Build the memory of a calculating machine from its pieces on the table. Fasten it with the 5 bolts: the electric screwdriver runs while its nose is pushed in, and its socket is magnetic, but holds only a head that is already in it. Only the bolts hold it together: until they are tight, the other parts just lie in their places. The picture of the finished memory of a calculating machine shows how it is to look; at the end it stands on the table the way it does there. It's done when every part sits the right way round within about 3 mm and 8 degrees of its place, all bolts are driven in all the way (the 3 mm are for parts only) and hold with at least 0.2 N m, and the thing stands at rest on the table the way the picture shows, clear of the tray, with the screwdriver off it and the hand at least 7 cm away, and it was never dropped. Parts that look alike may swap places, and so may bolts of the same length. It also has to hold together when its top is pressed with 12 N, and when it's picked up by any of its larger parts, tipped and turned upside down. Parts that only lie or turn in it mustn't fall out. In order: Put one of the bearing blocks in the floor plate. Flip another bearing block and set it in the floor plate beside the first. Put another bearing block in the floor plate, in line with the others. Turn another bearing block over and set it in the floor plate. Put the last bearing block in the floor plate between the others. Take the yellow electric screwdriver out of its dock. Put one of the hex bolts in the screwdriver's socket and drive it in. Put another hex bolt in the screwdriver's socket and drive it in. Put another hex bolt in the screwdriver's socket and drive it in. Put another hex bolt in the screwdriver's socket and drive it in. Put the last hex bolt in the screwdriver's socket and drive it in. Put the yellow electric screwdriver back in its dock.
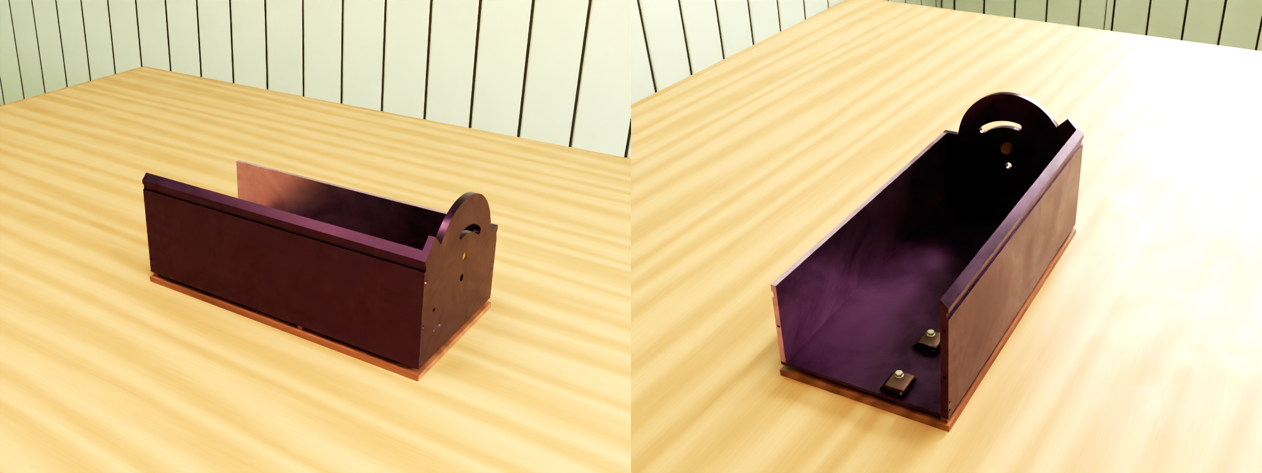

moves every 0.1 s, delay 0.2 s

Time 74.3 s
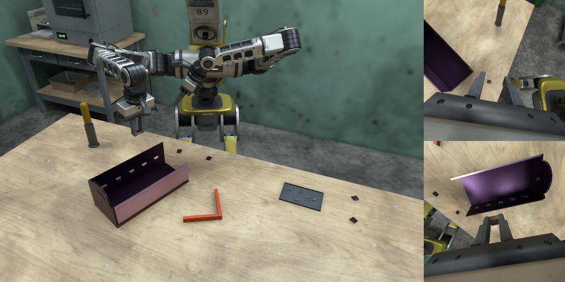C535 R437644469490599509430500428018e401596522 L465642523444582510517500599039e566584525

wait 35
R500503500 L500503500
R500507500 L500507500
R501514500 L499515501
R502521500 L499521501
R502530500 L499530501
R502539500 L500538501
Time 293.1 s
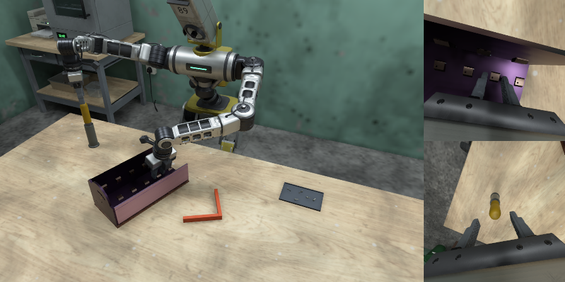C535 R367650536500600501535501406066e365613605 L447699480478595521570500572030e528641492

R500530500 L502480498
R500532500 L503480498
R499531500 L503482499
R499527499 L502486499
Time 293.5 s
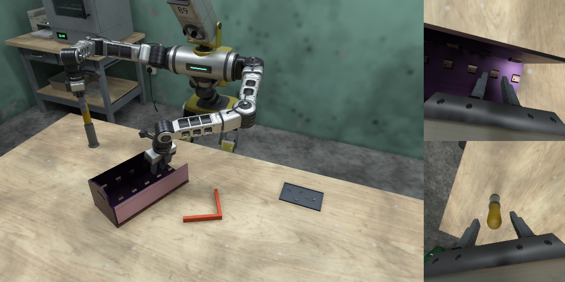C535 R366661536500600501535501406066e365616607 L448691479477595521570500572030e529637491

R500520499 L501491499
R501513500 L500495500
R500507500
hold
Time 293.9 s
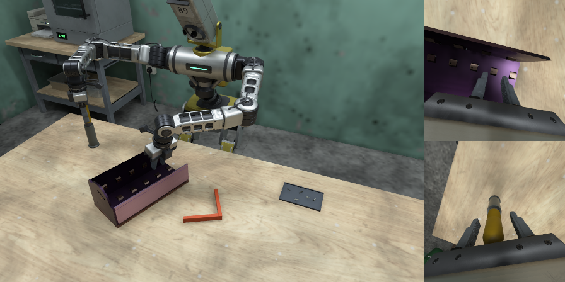C535 R367670536500600501535501406066e364618607 L449687479478595521570500572030e529635490

R500501500
R500500500499500500460
R500500500499500500460
R500500500500500500460
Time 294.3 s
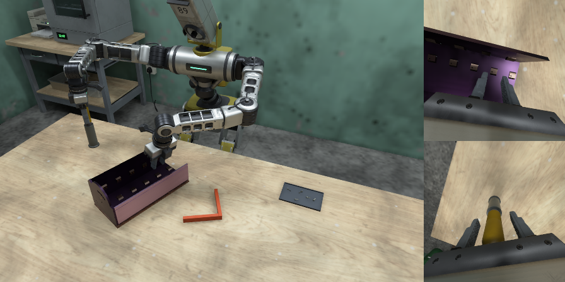C535 R366671536500600500535500406057e364619608 L449687479478595521570500572030e529635490

R500500499500500500469
hold
hold
hold
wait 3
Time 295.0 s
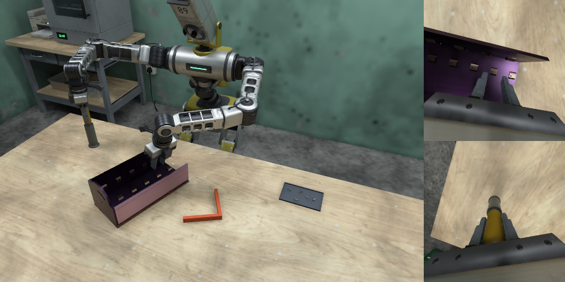C535 R366671536500600501535501406031e364619607 L449687479478595521570500572030e529635490

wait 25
R500497500 L500498500
R500494500 L500494500500499499503
R500488500 L503490499500497499500
R500482501 L508487499500495498494
R501475501 L516486497501493497500
R501469501 L524485495501491497500
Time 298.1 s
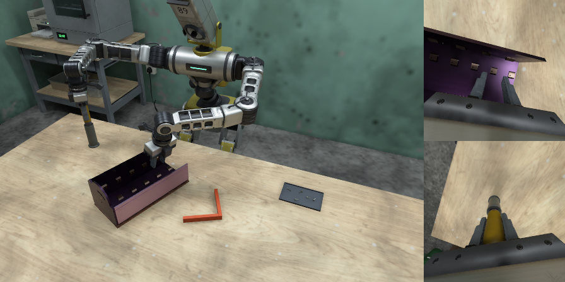C535 R366666536500600500535500406031e364618608 L450683479478595521567499574028e531633490

R500464500 L533487493500489496500
R499460499e502486493 L542491492500488496497e537490498
R500458499 L549495492501488496507
R502458499 L553499492501488495500
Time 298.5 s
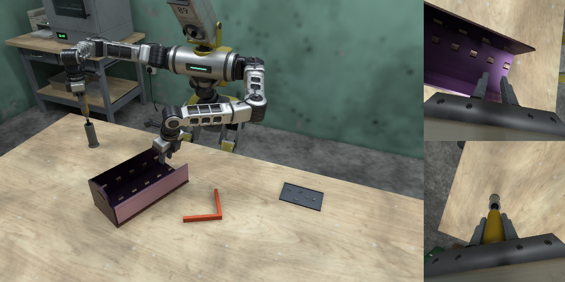C535 R366654536500600500535500406031e365614606 L461678477480596518556496583024e543629489

R506462496501501499500 L554500492501488495500
R511468494501503498500 L554501493500487495497
R519473490500506496500 L554501492500487496507
R525476487500508495500 L554500492500487496500
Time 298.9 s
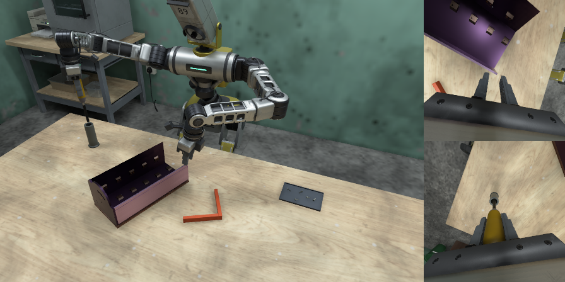C535 R369636534501600501533500406031e366608601 L486678472484598515537492592021e562628491

R533481482501510493500 L553500491500487496500
R539486477502512492500e508482477 L552500491500488495496
R544489475502513491500 L552500491500488495500
R546490474502514491500 L552500490500487496500
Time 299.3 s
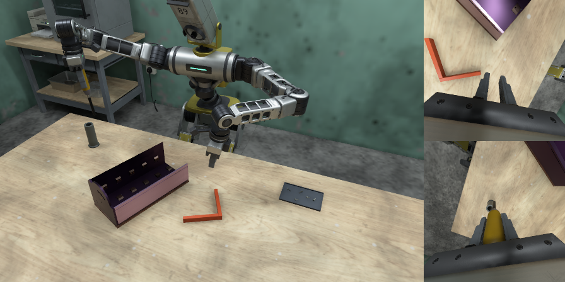C535 R382628527511599501519499402031e369601592 L509678468487598512519491598017e579627498

R547492475502514490500 L553500490500487496500
R546493475503513490500e511488476 L554499491500487496497
R546492475503513490500 L554500492499487497500
R546490473504514490500 L553501492499487497500
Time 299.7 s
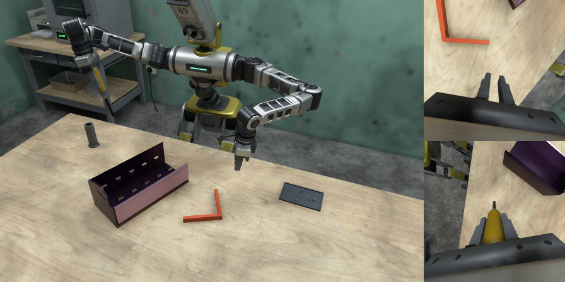C535 R399624517523597501501501400031e373596581 L528678464490599509502491600014e591626506

R546490472505514490500 L553505491499488496500
R546490473505513490500e519490473 L552508491499488496500
R546491474505513490500 L552511492499487497500
R546490474505513491500 L552512492498487497503
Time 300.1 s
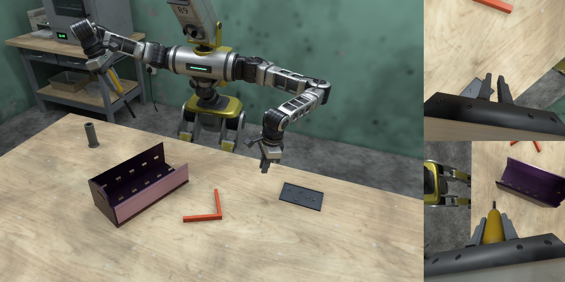C535 R419621505537593502482509402031e380592569 L551679460493600506483492598014e600626515

R544491475505512491500 L551513491498488497500
R540491478505510491500 L551514491498488497495
R533493482505509493500e518497483 L547517492498488497500
R526494485504507494500 L543519492498489498500
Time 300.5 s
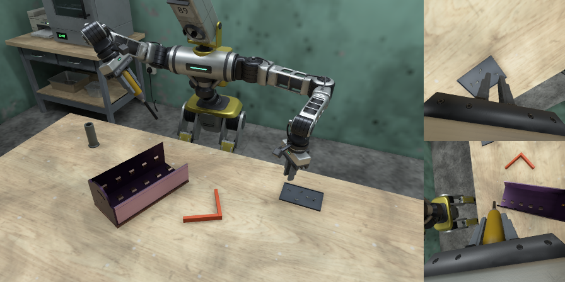C535 R440617493551586501466521409031e388590558 L576685456497600503462496592017e605627521

R519495489503505496500 L536520493499491498500
R512497493502503497500 L528520495499493498500
R506498497 L518518497499495499500
L511515498499497499500
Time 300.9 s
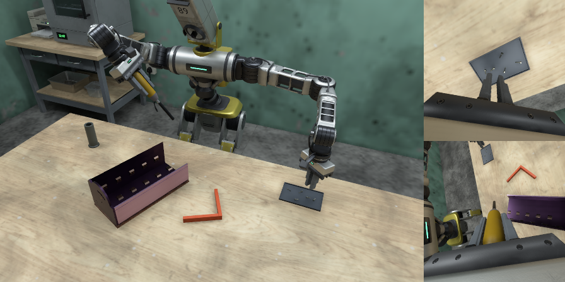C535 R449615488556583501460528413031e394589553 L591694453499600501450499586012e606629523

L505512499
L502509499
L500505500
hold
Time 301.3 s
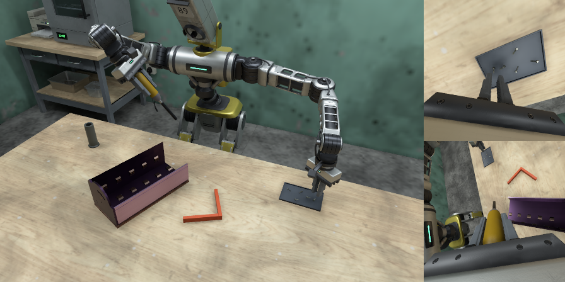C535 R449615488557582501460529413031e394589553 L594699452500600500447500585012e605630522

hold
hold
hold
hold
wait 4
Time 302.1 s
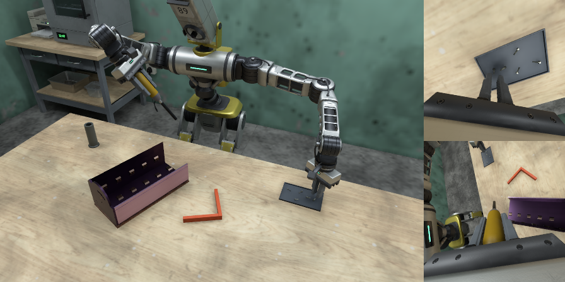C535 R449615488557582501460528413031e394589553 L594699452500600500447500585012e605630522

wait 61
L501502500
L501505499
L501508499500501500500
L501510500500502500500
L501509500
L500507499e499498498
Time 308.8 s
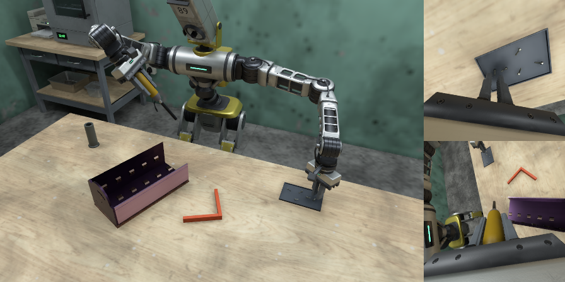C535 R449615488557582501460528413031e394589553 L595702452500600500448500585012e605630521

L500505499
L500503499
hold
hold
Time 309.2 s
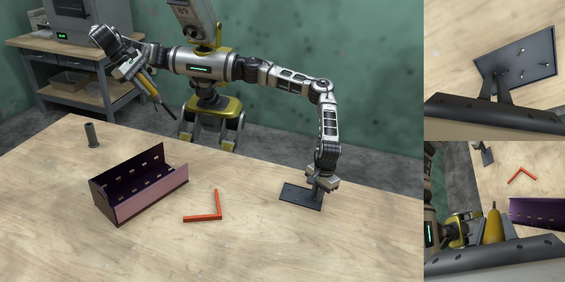C535 R449615488557582501460528413031e394589553 L595704452500600500449500586012e604630521

L500502500500500500488
hold
hold
hold
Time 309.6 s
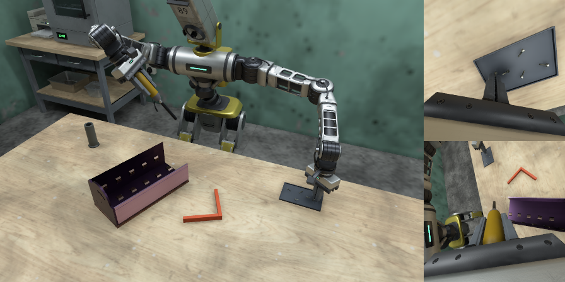C535 R449615488557582501460528413031e394589553 L595704452500600500449500586002e604630520

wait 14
R501500500 L501501501
R504502499 L501498501
R508505499500501500500 L500494501
R514509498 L497489500500501501500
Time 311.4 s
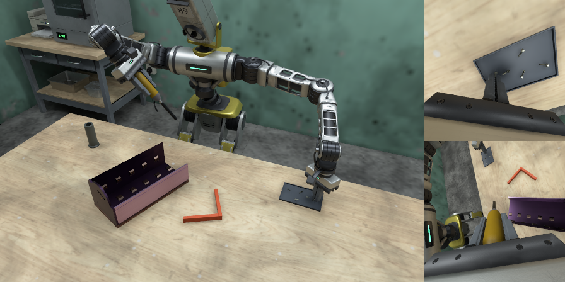C535 R449615488557582501460528413031e394590553 L595704452500600500449500586002e604630521

R518512498 L492485502501502502500
R522516498500500499500 L485483505503504503500
R523517498e505502494 L478481507504506504500
R520516498 L469479509506508506500
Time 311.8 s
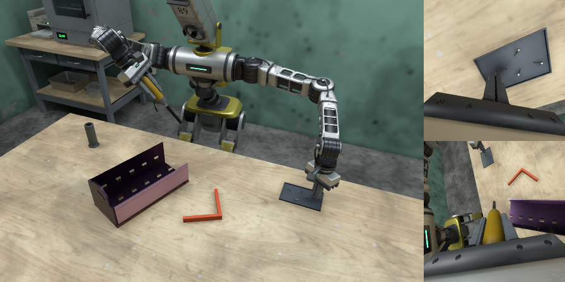C535 R456619487557582500459528413031e395591550 L593699452498600501450498587002e605629522

R516513498 L462478511507510508500
R510509499 L457480513508512510500
R505505500 L454481513509512511500
L452481514509512512500
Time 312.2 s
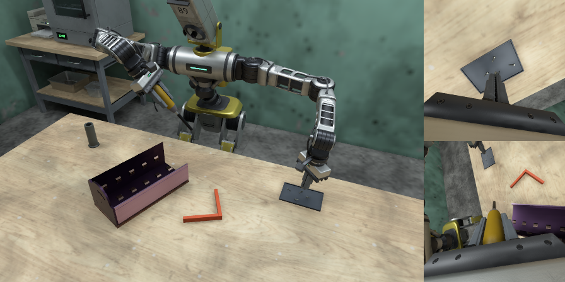C535 R464626486557582501460529413031e397592548 L579691457490599510463487592002e604628520

L451481514508513512500
L450482513508513513500
R500499500 L450482512507512513500
L450482512507512514500e486498485
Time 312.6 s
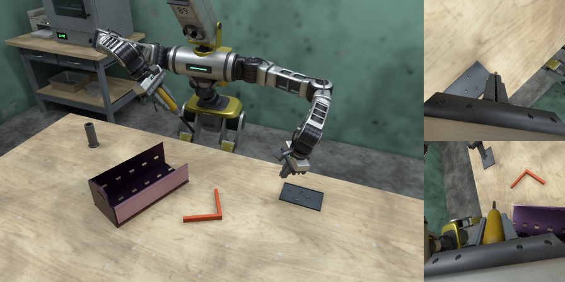C535 R465627486557582500459529413031e397592548 L556681464475593528487469594002e599628514

L449481513506512515500
L449481513506511515500
L450482513506510515500
L453481514506510515500
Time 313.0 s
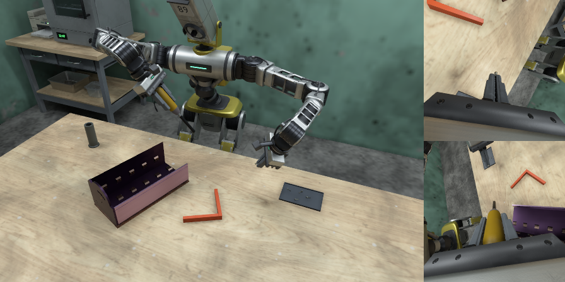C535 R465627486557582500460529413031e397591548 L537674468464584540508460591002e593628508

L454481515505510516500
L452481514504509516500e483502487
L451483514504509516500
L454485514503508514500
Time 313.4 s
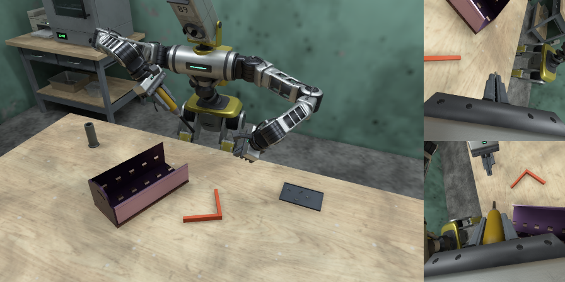C535 R465627486557582500459529413031e397591548 L516666475453571552531458585002e585630502

L458488514503506513500
L464491514502504510500
L470494513502503507500
L478498511501502505500
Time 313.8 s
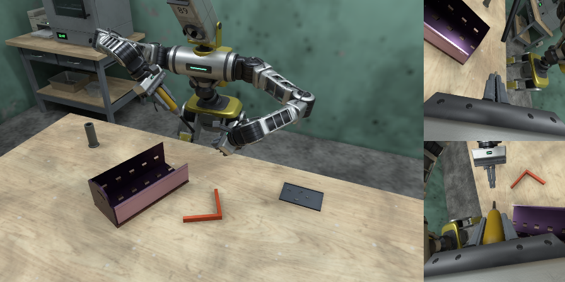C535 R465627486557582500459529413031e397592548 L497660481447558561548461579002e578633497

L485500509
L491501506
L496502504
hold
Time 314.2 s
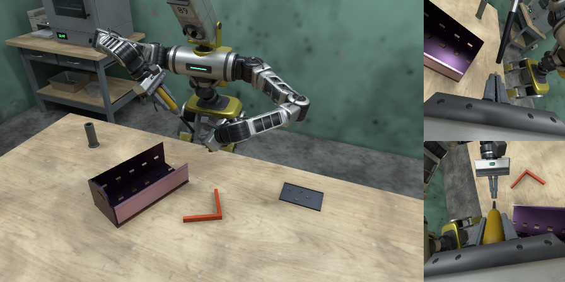C535 R465627486557582500459529413031e397592548 L488660486445555563552463577002e575634496

hold
L500500500
hold
hold
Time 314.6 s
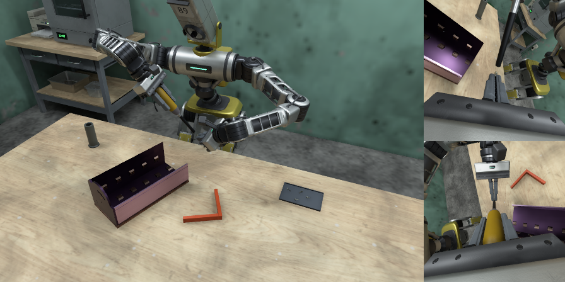C535 R465627486557582500459529413031e397592548 L488660486445555563552463577002e575634496

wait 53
R501500500
R502502499
R504503499
R504503499
R504503500 L500499500
R503503500
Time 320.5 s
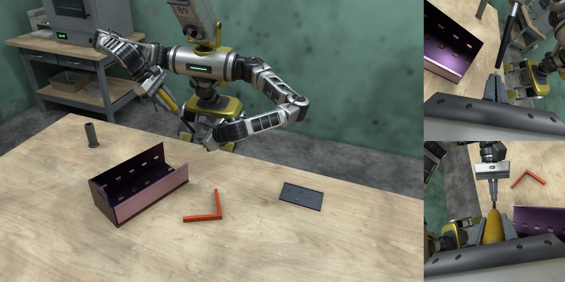C535 R466628486557582500459529413031e398592547 L488660486445555563552463577002e575634496

R502502500
R501502501
R501501501
R502501500
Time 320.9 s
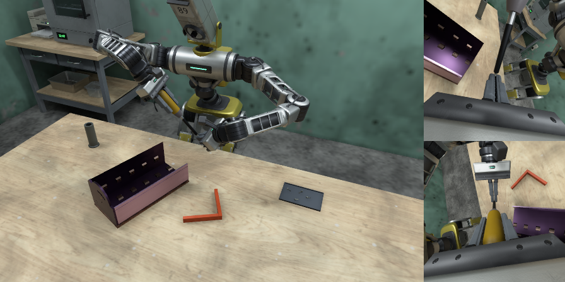C535 R467629486557582500460529413031e398593547 L488660486445555563552463577002e575634496

R501501499498498500500
R501501499496494500500
R500501500493491499500
R500501501491488500500
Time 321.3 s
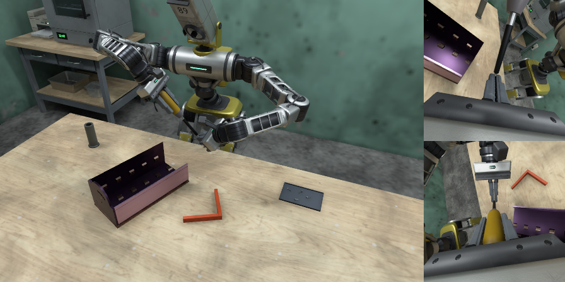C535 R467630486557582500462527412031e398593547 L488660486445555563552463577002e575634496

R500500501490486500500
R500499501490485500500
R501500500489485500500
R501500500489484500500
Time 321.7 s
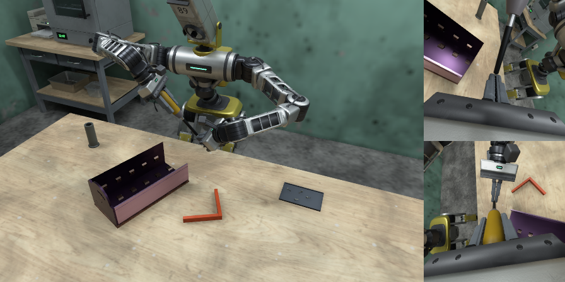C535 R467630486557582500481513403031e397595546 L488660486445555563552463577001e575634496

R501500499489484499500
R500500499489484499500e501503498
R500500499489484500500 Le500497500
R500500500488484500500
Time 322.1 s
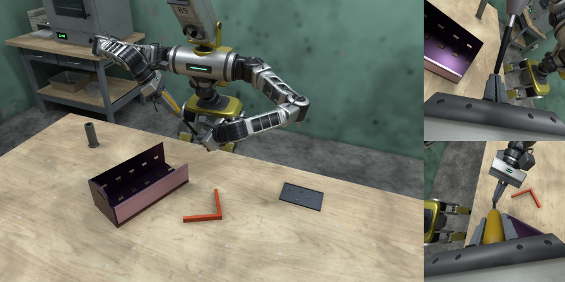C535 R467630486558582500505497400031e397597545 L488660486445555563552463577002e575634496

R499500500488484500500
R499501500489484499500
R500500500489484500500
R500499500489484500500
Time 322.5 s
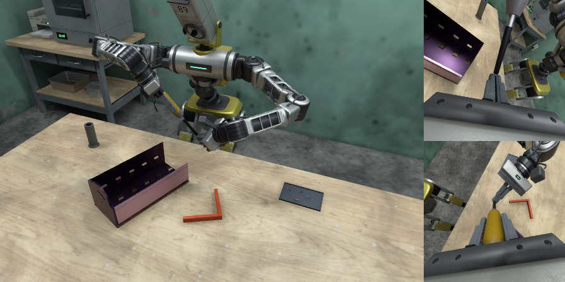C535 R467630486558582500526482405031e396598545 L488660486445555563552463577001e575633496

R500499501489485500500
R500500500490486500500
R500500500495493500500
R500500500501501500500
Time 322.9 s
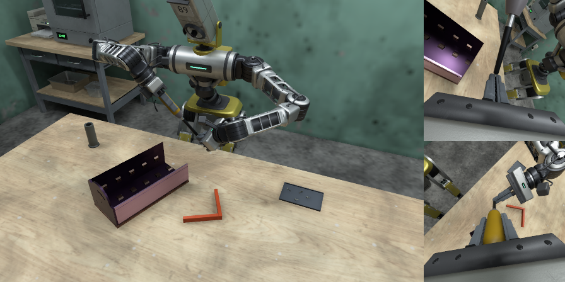C535 R467630486558582500546467417031e396601544 L488660486445555563552463577001e575633496

R500499501504506500500
R500499501505507501500
R500499500505508501500
R500500500506508500500
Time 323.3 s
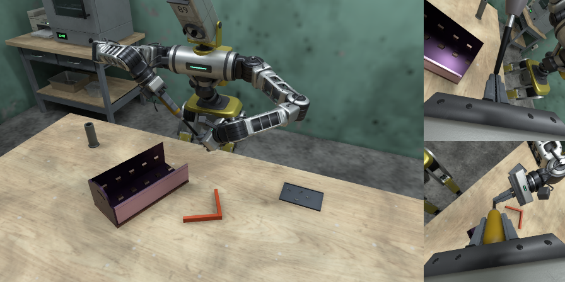C535 R467630486558582500544469416031e396600544 L488660486445555563552463577001e575633496

R500500500504505500500
hold
hold
hold
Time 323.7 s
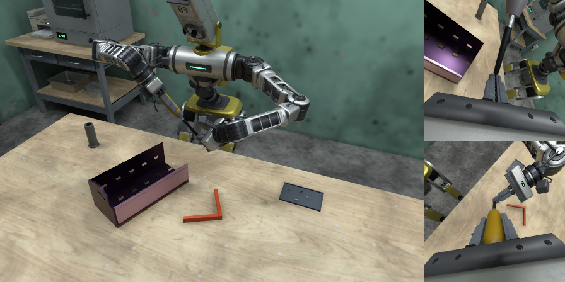C535 R467630486558582500537474411031e396600544 L488660486445555563552463577002e575633496

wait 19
L500500500500500500514
L500500500500500500511
hold
hold
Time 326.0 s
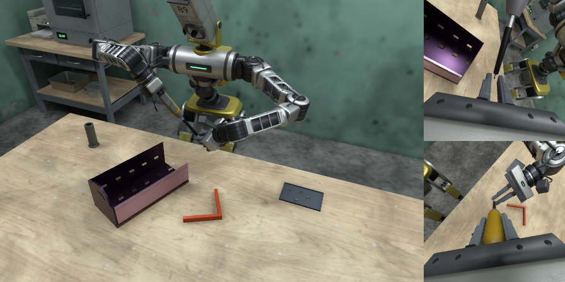C535 R467630486557582500538474411031e396600544 L488660486445555563552463577013e575633496

hold
hold
hold
hold
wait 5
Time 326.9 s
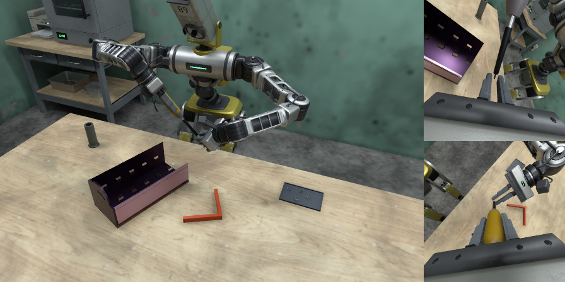C535 R467630486557582500538474411031e396600544 L488660486445555563552463577013e575633496

hold
hold
hold
hold
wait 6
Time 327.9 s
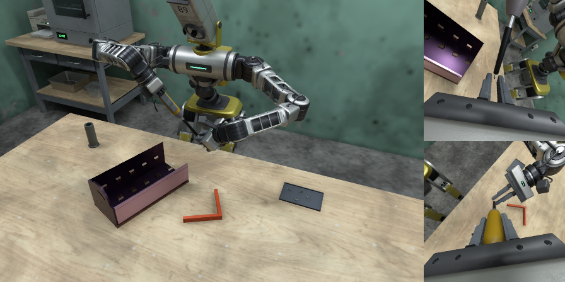C535 R467630486557582500538474411031e396600544 L488660486445555563552463577013e575633496

hold
hold
hold
hold
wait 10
